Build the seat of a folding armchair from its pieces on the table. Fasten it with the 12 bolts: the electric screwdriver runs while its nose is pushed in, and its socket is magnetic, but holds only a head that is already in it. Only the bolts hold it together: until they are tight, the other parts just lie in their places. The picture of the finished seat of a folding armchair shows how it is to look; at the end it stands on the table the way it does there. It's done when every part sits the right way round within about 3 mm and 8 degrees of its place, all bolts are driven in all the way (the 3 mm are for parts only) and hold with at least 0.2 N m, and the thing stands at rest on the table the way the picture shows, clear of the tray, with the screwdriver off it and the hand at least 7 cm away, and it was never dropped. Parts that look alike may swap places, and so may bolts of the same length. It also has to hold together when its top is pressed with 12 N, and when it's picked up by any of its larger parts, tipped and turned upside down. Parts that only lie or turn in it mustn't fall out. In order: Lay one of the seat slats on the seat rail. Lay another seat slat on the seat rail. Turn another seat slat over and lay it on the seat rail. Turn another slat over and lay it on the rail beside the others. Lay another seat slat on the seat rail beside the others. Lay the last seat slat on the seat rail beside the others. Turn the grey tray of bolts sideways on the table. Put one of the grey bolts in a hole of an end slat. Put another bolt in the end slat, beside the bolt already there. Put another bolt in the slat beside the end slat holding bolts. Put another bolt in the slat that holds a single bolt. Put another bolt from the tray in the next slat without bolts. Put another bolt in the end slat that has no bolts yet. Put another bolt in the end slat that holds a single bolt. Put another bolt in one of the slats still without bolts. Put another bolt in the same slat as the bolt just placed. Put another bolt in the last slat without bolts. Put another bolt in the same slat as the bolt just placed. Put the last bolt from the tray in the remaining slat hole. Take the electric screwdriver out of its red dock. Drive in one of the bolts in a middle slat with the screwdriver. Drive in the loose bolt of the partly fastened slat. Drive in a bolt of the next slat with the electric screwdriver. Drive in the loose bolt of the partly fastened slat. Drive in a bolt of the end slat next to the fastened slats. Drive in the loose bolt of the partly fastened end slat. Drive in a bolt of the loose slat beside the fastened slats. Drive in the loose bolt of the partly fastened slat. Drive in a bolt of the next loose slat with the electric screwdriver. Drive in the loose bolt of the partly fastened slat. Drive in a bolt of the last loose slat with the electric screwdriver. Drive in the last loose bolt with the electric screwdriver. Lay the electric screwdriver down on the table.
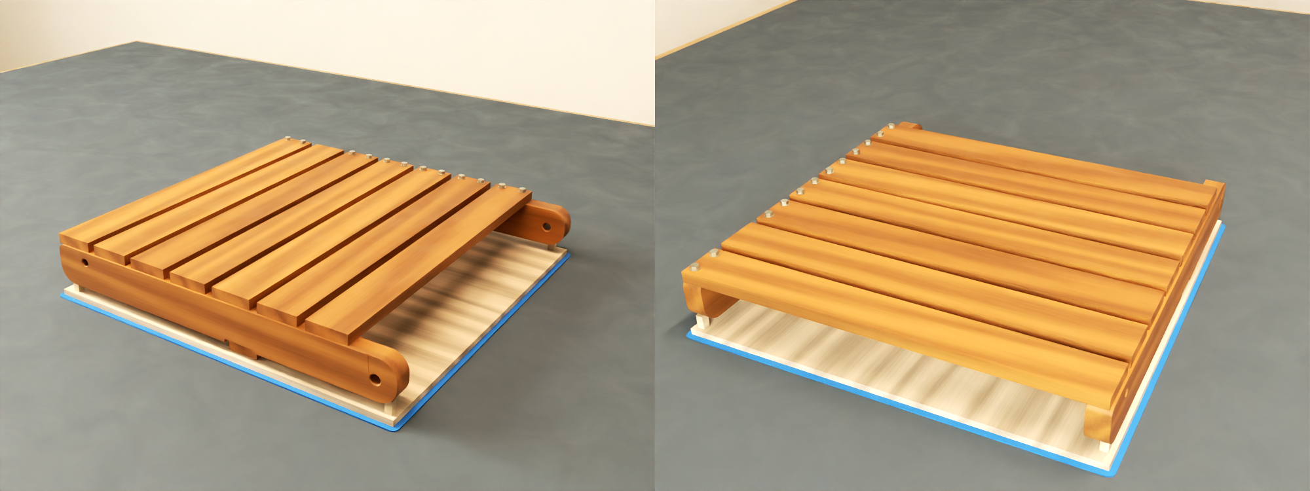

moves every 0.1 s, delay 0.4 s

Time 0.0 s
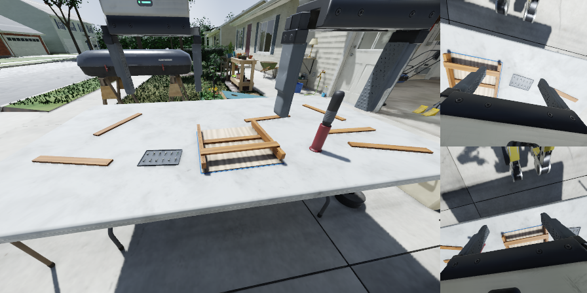C534 R535519297500600501401500484110e598498287 L476519322500600500401500484110e426497281 E491534

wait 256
R500496500 L500496500
R500488500e500488500 L500488500e500488500
R500480500e501478500 L500480500e499478500
R500475499e501472501 L500474500e498472501
R500473500e501471501 L500473500e498472501
R500473500e501471502 L500473500e498472502
R500477500e502475502 L500477500e497475503
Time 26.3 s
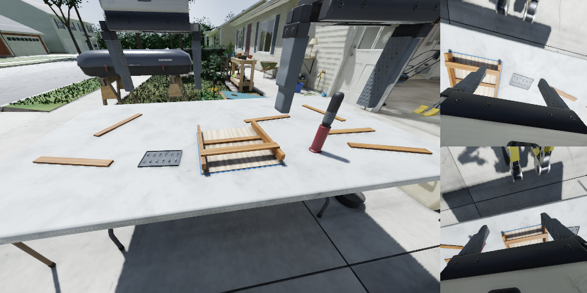C534 R535518297500600500401500484110e598499287 L476518322500600500401500484110e427498281 E491534

R500484500e502481503 L500484500e497482503
R500493500
hold
L500500500
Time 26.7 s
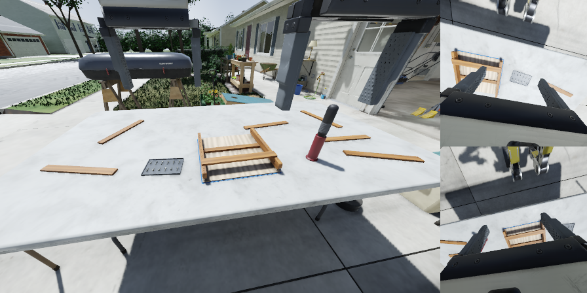C534 R535517297500600501401500484110e598498286 L476517322500600500401500484110e427497281 E491534

hold
R500499500
hold
hold
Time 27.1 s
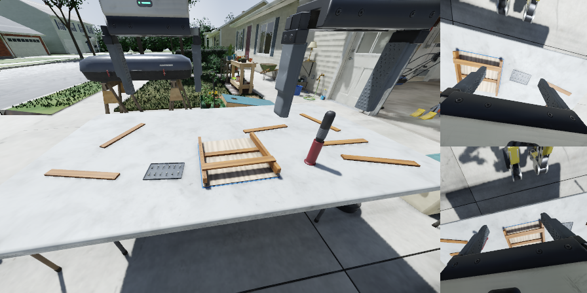C534 R535519297500600500401500484110e598498287 L476519322500600500401500484110e426497281 E491534

L501500501501500500500
L502500504502500499500
L504500507504500497500
L506500509505499496500
L507500511507499495500
L509500514509499494500
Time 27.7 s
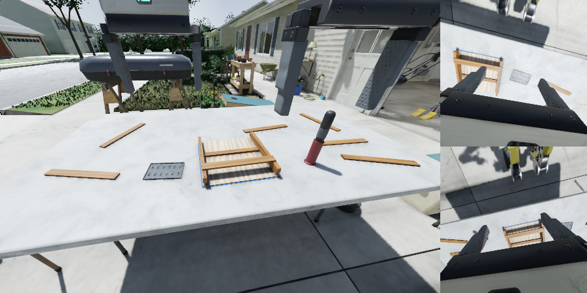C534 R535519297500600500401500484110e598498287 L476519322500600500401500484110e426497281 E491534

L510499518511499493500
L512497520512499492500
L514494522514500490500
L515491524516501489500e492501499
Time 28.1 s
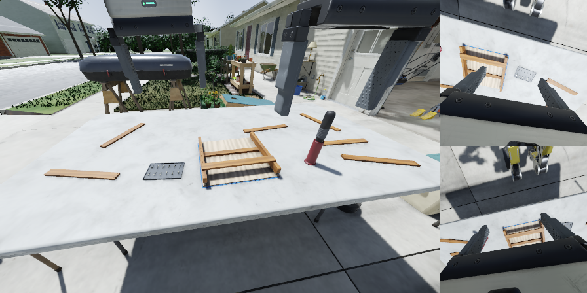C534 R535519297500600501401500484110e598498287 L479519326505600508402507484110e426497281 E491534

L515487526517501489500
L515483527519502489500
L515480528522503488500
L513475529525504489500e488505498
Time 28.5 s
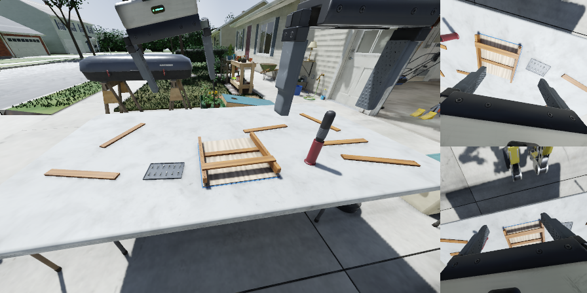C534 R535519297500600501401500484110e598498287 L484518334517595525403521485110e424499282 E491534

L511470528527506491500
L508465526530509494500e487504496
L504462524534510498500
L500458521539511503500
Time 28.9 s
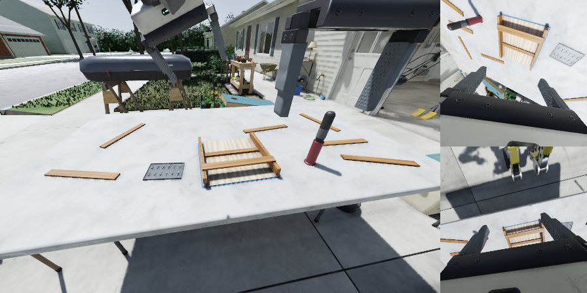C534 R535519297500600501401500484110e598498287 L490511346533580550408539496110e420501282 E491534

L498457516544512510500e484507495
L495457510548512517500
L493460502552511525500e481506491
L493466495555509532500
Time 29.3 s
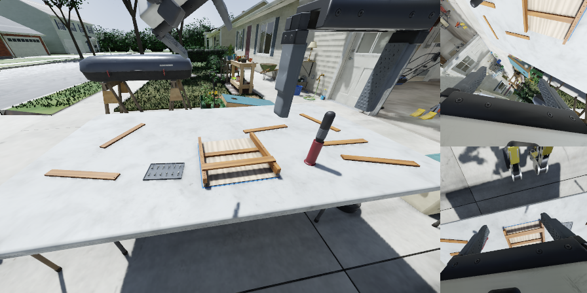C534 R535520297500600500401500484110e598498287 L494497357546549574413543526110e415503280 E491534

L496473486557508537500
L499482479557506539500
L502492472557504540500
L506504467557504541500
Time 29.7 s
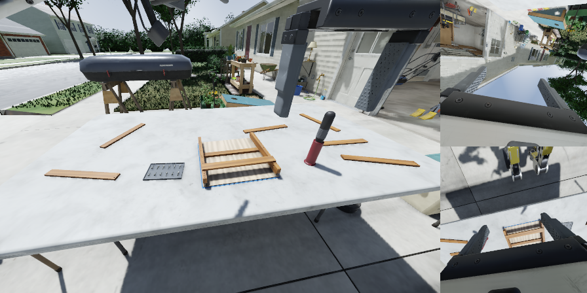C534 R535520297500600500401500484110e598498287 L492479362555505584417491555110e408506278 E491534

L508515462558505542500
L507527460558507542500
L505537460556509540500e485508488
L501547462552511539500
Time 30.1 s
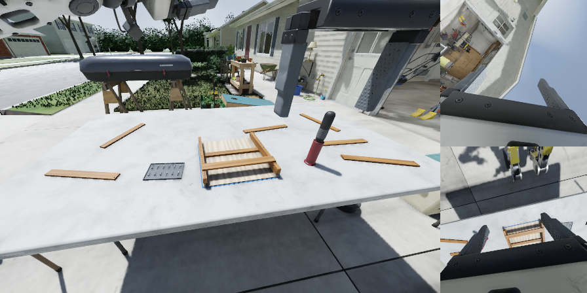C534 R535519297500600500401500484110e598498287 L491471354569475568450415519110e400509273 E491534

L497554464549512538500
L490561470545514537500
L483565475541516536500e490510491
L476567480537516535500
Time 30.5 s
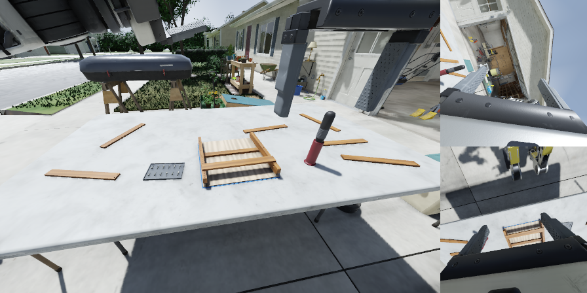C534 R535519297500600500401500484110e598498287 L494482337590479538505418443110e394513269 E491534

L469567484533517535500
L463566488528518535500e492507492
L457562491524518534500
L452557493520517533500
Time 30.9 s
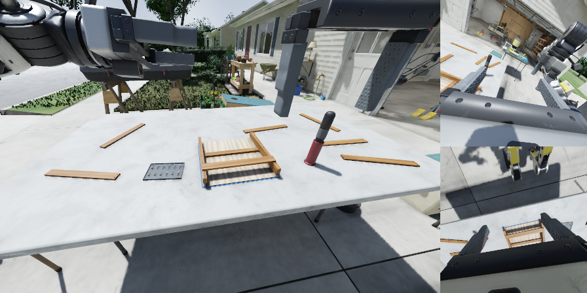C534 R535519297500600500401500484110e598498287 L490507324598514515518481403110e388516264 E491534

L449551494517517532500e493506492
L448545495513517530500
L447539496509515528500
L448533495507514527500
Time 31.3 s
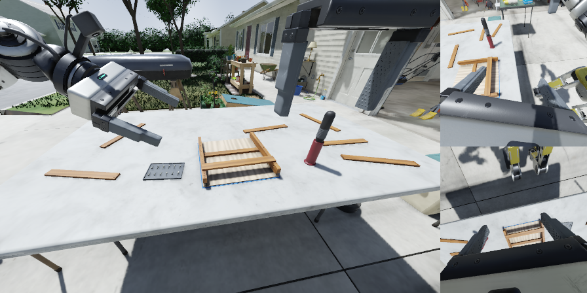C534 R535519297500600501401500484110e598498287 L475535318583556507489527404110e384520260 E491534

L450526495505513525500e496505493
L454520495503511522500
L458515495501509519500
L463511495500508517500
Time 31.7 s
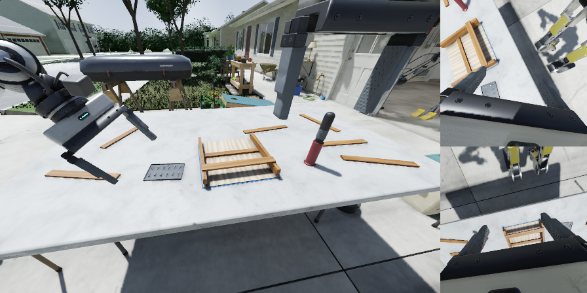C534 R535520297500600501401500484110e599499287 L452556315552585505453533418110e382523256 E491534

L468509495500507515500e498504497
L473506496499505512500
L479504496499504510500
L485502497499503507500
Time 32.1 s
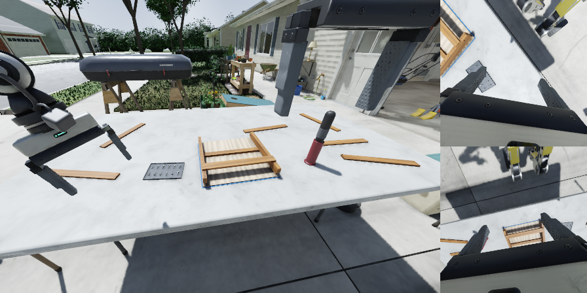C534 R536519297500600500401500484110e598498287 L432564313523597503431518430110e380523253 E491534

L490502498499502505500
hold
L499500500
hold
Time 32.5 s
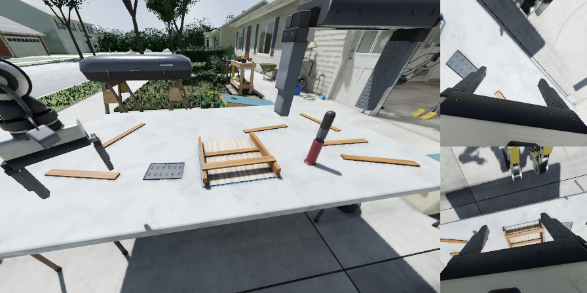C534 R536519297500600500401500484110e598498287 L420567311505600501424504436110e379524251 E491534

hold
L500500500
hold
hold
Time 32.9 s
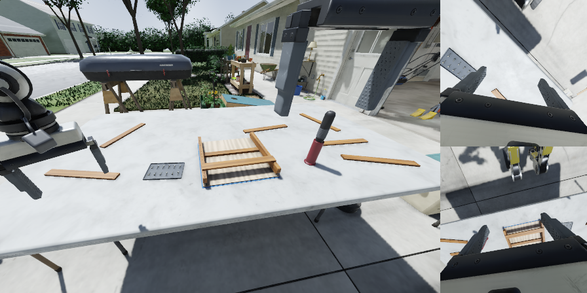C534 R535519297500600501401500484110e598498287 L418567311500600500422500437110e379524251 E491534

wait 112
E493504
E476514
E458524
E454526
hold
hold
hold
hold
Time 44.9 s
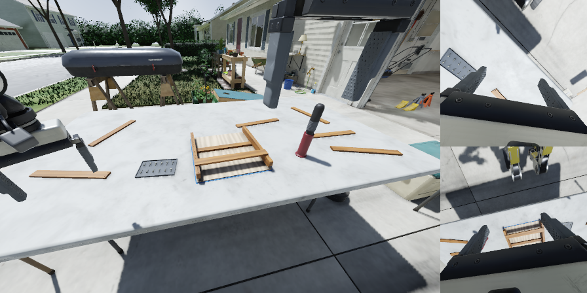C536 R530518300500600501403500477110e593497294 L412566304500600500427500431110e377523242 E487536

hold
hold
hold
hold
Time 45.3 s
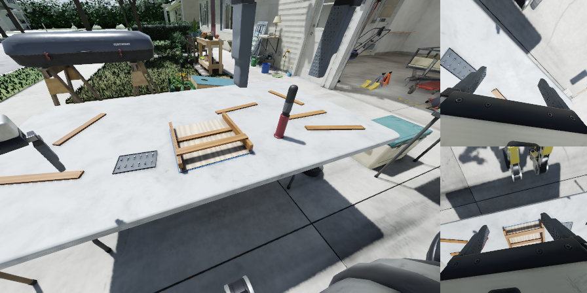C540 R522517303500600501406500466110e586496305 L404565294500600500436500424110e377522228 E480540

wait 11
B500500501
R498500500 L499500498 B500500508
R494500501500498500500 L495500493500498500500 B500500520
R488500502500496500500 L489500486500496500500 B501500535
R483500502500494500500 L485500480500494500500 B502500549
R482500503500494500500 L485500478500494500500 B502500560
R483500502500495500500 L487500479500494500500 B501500568
R487500501500495500500 L490500482500495500500 B501500573
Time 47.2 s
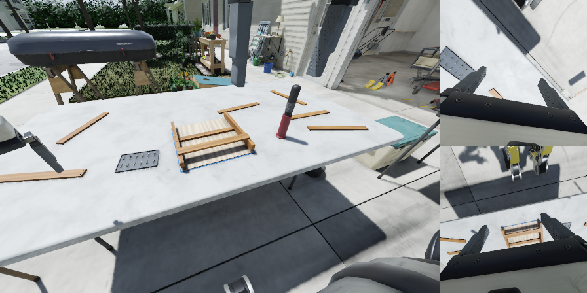C540 R521517303500600501406500465110e584496305 L403565293500600500436500423110e376522227 E480540

R490500500 L493500487500497500500 B502500575
R495500501500498500500 L496500493 B502500573
L500500499 B502500567
R504500499500501500500 L503500505500501500500 B501500559
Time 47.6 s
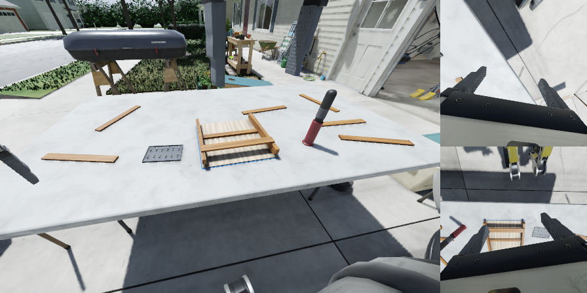C540 R514517304500600500409500458110e578494307 L397565284500600500443500418110e375524217 E480540

R509500499500503500500 L506500511500503500500 B501500548
R513500499500504500500 L509500515500504500500 B501500535
R515500498500505500500 L512500519500505500500 B501500520
R517501498500506500500e517501493 L514500522500506500500 B501500509
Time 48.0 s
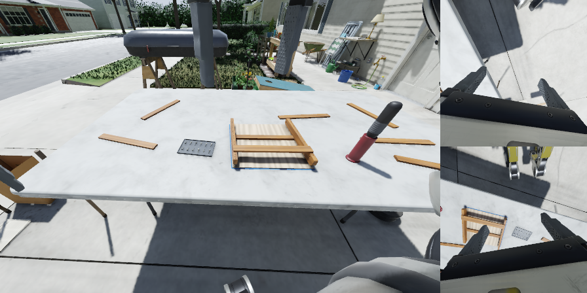C540 R511517305500600500411500454110e576494308 L395565281500600500446500416110e374526213 E480540

R516500498500505500500 L513499519500505500500 B505500509
B512501518
R496500501500499500500 L497501498500499500500 B521501531
R488501503500497500500 L490502488500496500500 B528501543
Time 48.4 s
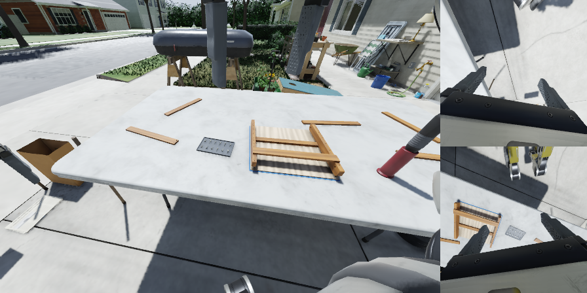C540 R516517304501600500409501459110e580495307 L398565287500600500441500419110e375524220 E480540

R486500503500496500500 L489501484500495500500 B534501553
R487500503500495500500 L490500483500495500500 B539502561
R488500502500495500500 L491500484500496500500 B544503568
R489500502500496500500 L492500486500497500500 B547503574
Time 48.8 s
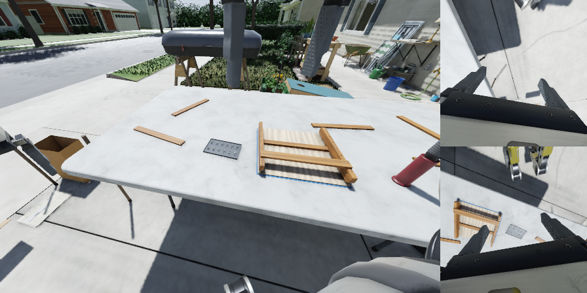C540 R519517303500600501407500463110e583495306 L401565291500600500438500421110e376523225 E480540

R491500501500497500500 L494500489499497500500 B550504577
R494500501500498500500 L496500492 B551504579
R496501501 L497501495500498500500 B551504579
L498500497 B550503578
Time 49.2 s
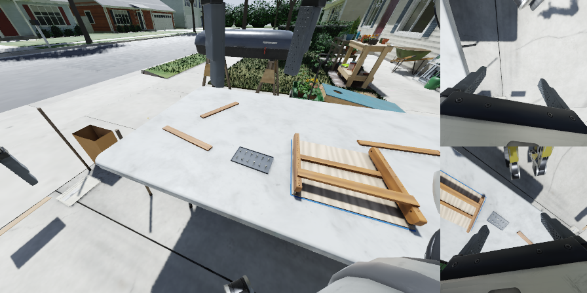C540 R514517304500600500410500457110e578494308 L397565284500600501444500417110e374525217 E480540

R500500499 L500500500500500500500 B548503575
R502500500 L501500503 B544503570
R504499499500501500500 L503500506500502500500 B540503562
R507499498500503500500 L505499509500503500500 B535502554
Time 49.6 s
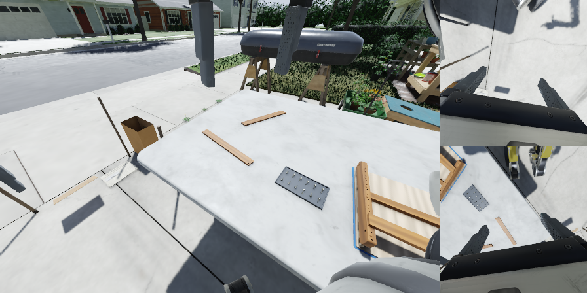C540 R511517305500600500411500454110e576494308 L395565280500600500446500416110e374526213 E480540

R509500498500504500500 L507500512500504500500 B529501545
R511500498500504500500 L508500514500504500500 B521501534
R513500497501504500500 L510500515500504500500 B514500523
R515500497501505500500 L512499517500505500500 B507500511
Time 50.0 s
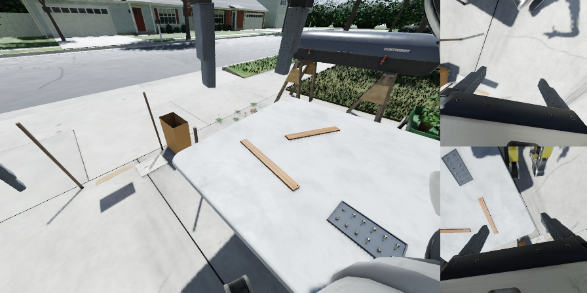C540 R512517305500600500411500454110e576494308 L396565281500600500446500416110e374526214 E480540

R516500497500505500500 L512499518500505500500
R513499497500504500500 L511499515500504500500
R508499498500503500500 L507500510500503500500
R504500499 L503500505
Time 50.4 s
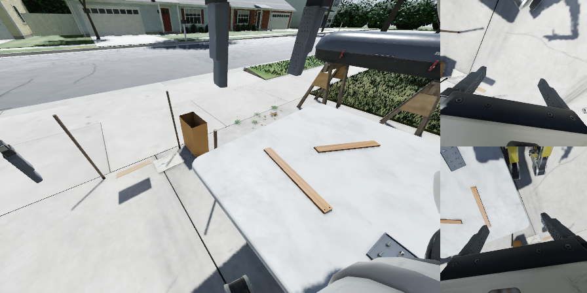C540 R516517304500600501408501460110e580495307 L399565287500600500441500419110e375525221 E480540

L501500502
hold
L501500501
hold
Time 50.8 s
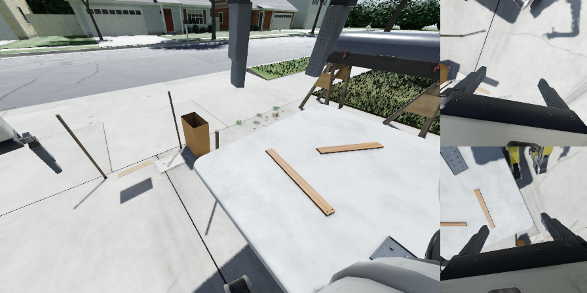C540 R521517303500600501406500466110e585496306 L403565294500600499436500423110e376523228 E480540

hold
hold
hold
hold
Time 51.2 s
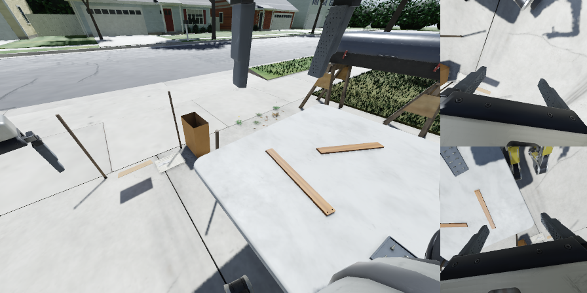C540 R522517303500600501406500466110e585496305 L404565294500600500436500423110e377523229 E480540

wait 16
R500500500500500500460
R507505504500504500460e509502496
R516513511500508500460e521504490
R527521518500513500480e531508483
R533526522500517500500
R536528524500519500500e533524487
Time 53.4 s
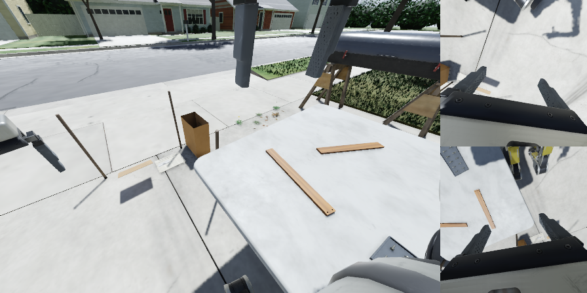C540 R522517303500600501406500466087e585496305 L404565294500600500436500423110e377523229 E480540

R536529525500519500500
R536529525500519500500
R536529525500519500500
R536529525500519500500
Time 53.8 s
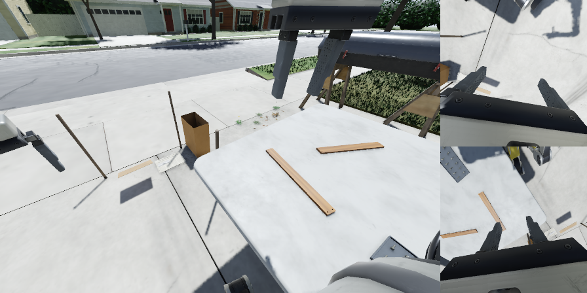C540 R534526311500600500401500487052e596501300 L404565294500600500436500423110e377523229 E480540

R536529525500519500500
R536530525501520499500
R536530525501520499500
R536530525500519500500
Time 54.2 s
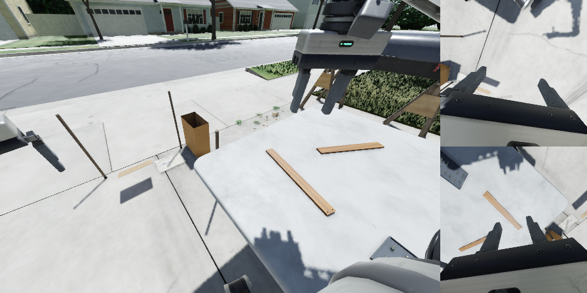C540 R549539322500600500401500515052e608513295 L404565294500600500436500423110e377523229 E480540

R536530526500519500500
R536530526501519499500
R536530525501519499500
R536529525500519500500
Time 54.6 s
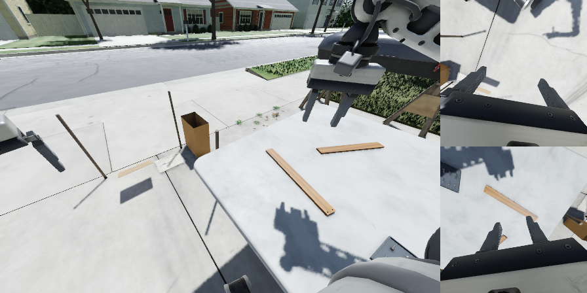C540 R565552332500600500410500543052e615523289 L404565294500600500436500423110e377523229 E480540

R536529526500519500500
R536529526501519500500
R535529525501519500500
R536529525500519500500
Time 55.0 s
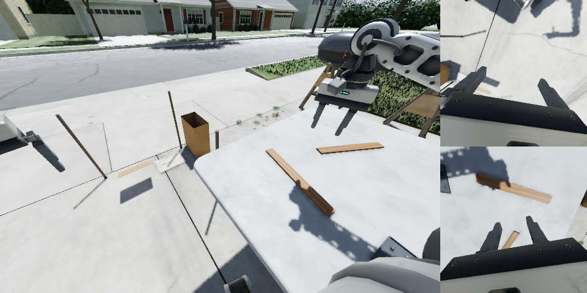C540 R581565343500600500425500567052e618529285 L404565294500600500436500423110e377523229 E480540

R536529526500519500500
R536529526501519500500e491496514
R536529526501519499500
R533528525501518499500
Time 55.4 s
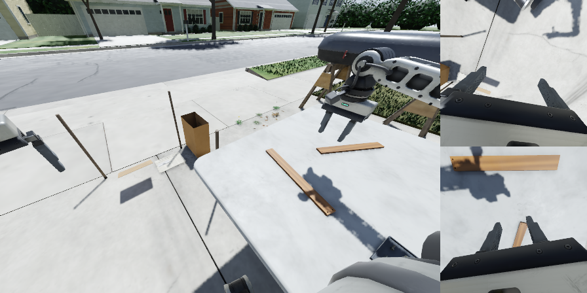C540 R596578354500600499447501585052e618531285 L404565294500600500436500423110e377523229 E480540

R528529522501516500500
R519527516501511500500
R508525509501505500500
R501517504
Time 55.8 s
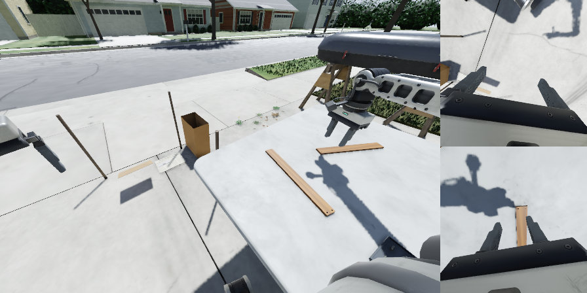C540 R612591364500600499473501596052e615530291 L404566294500600500436500423110e377524229 E480540

R499507502501500500500
hold
hold
hold
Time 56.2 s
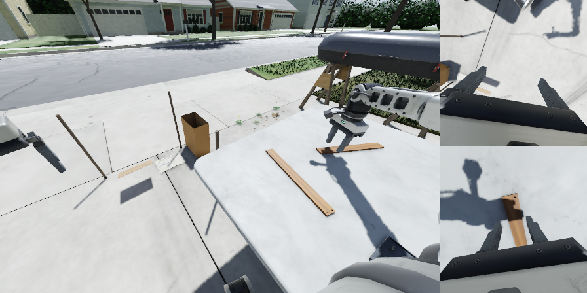C540 R619602369500600499486501599052e609533299 L404566294500600500436500423110e377524229 E480540

hold
hold
hold
hold
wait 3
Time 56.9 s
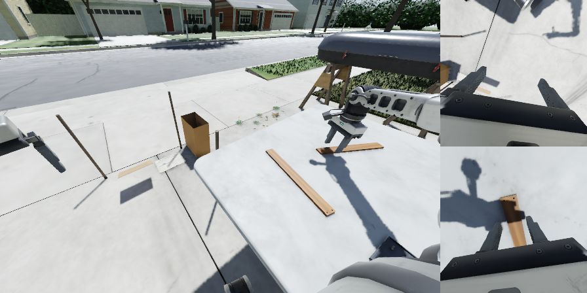C540 R619603369500600500486500599052e609534299 L404566294500600500436500423110e377524229 E480540

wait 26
R500504500
R500508501
R500510501
R500510501
R501506500
hold
hold
R500500500500500500460
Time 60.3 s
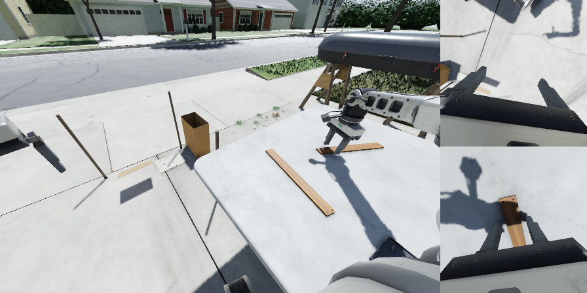C540 R619606370500600500486500599052e608535300 L404566294500600500436500423110e377524229 E480540

R500500500500501500460
R500500500500500500460
R500500500500500500490
R499498500500500500490
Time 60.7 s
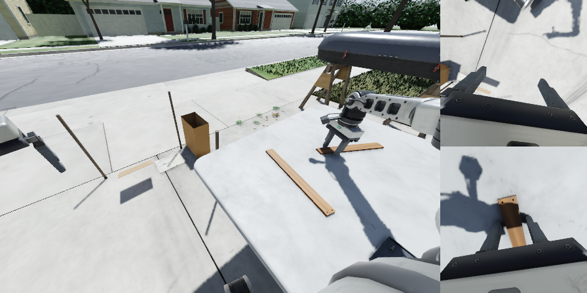C540 R619607370500600500486500599052e608535300 L404566294500600500436500423110e377524229 E480540

R498489499500500500490
R493480498
R479478495
R464483490
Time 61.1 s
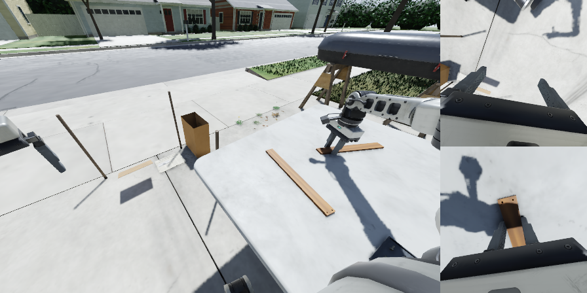C540 R619607370500600500486500599032e608535300 L404566294500600500436500423110e377524229 E480540

R454487488
R449489488e504493494
R447490488
R447491487
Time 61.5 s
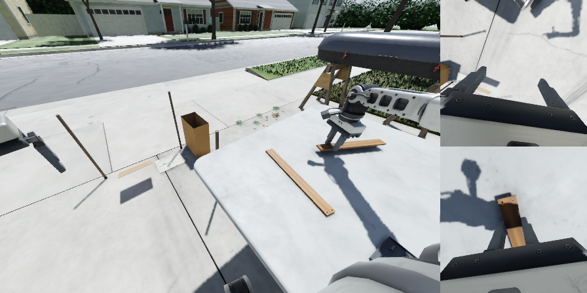C540 R615601369500600500486500599032e610533298 L404566294500600500436500423110e376524229 E480540

R448491487
R448490487
R449489486
R449488486e488490512
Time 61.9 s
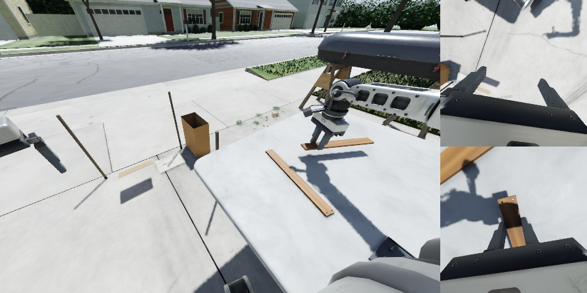C540 R594596364501600500486500599032e613531294 L404566294500600500436500423110e377524229 E480540

R448489487
R448488487
R448489487
R449491487
